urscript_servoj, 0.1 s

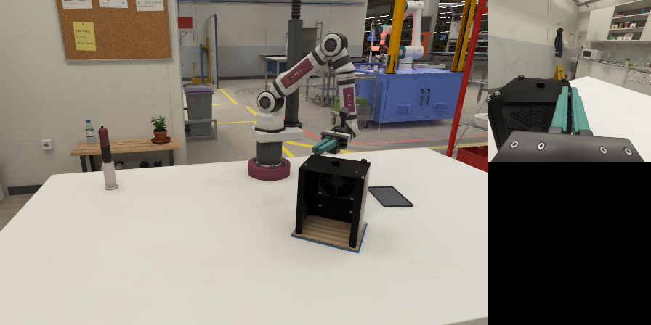R joints -45 43 127 -121 109 -46, 377 35 214, 67 -74 -1, -74 -67 3, 6. Camera 1206 -345 497, -92 19 -34, 20 98 -1
servoj([-0.7869, 0.7527, 2.2194, -2.1196, 1.9004, -0.8095])
rq_move(236)

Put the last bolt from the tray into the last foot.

rq_move(191)
